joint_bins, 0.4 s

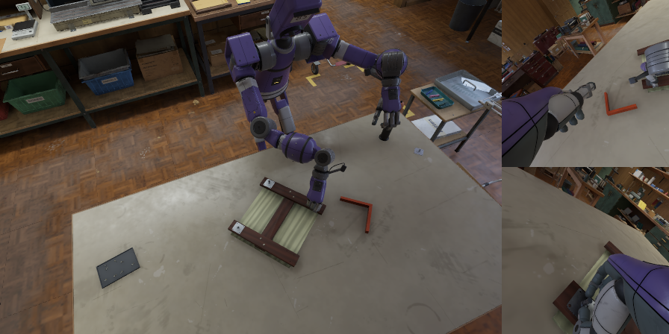R joints 86 6 -53 56 7 -86 77, 678 -106 32, 0 -4 -100, 76 -65 3, 8, tips 18 31 106, 18 63 108, 6 43 73, -10 40 65. L joints 97 47 -38 105 65 -94 22, 561 210 294, 0 0 -100, -94 34 1, 0, tips 65 -96 80, 23 -81 105, 5 -84 111, -13 -79 106. Torso joints 383. Base. Camera 1180 -533 1119, -58 18 -79, 36 93 -5

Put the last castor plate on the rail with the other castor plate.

130 133 131 142 130 117 124 25 128 128 128 128 129 128 128 128 128 128 128 128 128 128 128 128 128 128 128 0 128 128 128 128 128 128 128 128 128 128 128 128 128 128 128 128
